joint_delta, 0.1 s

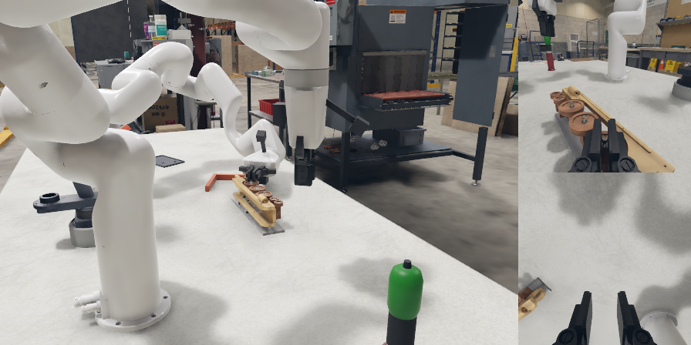R joints 40 -37 -36 145 -23 68 55, 379 -340 979, 1 0 -100, -60 -80 0, 26. L joints -34 63 45 106 34 81 -137, 428 74 847, -58 -81 1, -81 58 2, 6. Camera 37 -1019 1201, 34 90 -29, 94 -35 -1

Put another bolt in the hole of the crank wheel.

L500500500500500500500505
